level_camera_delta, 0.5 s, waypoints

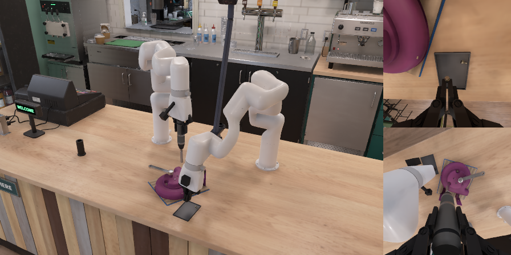R -43 611 1241, 1 100 0, -72 1 70, 32. L -13 888 1129, -16 99 -3, 83 11 -55, 3. Camera 962, 0 44 90, 100 0 0

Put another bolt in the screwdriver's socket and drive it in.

R543479500500484500468 L506486520528469515497
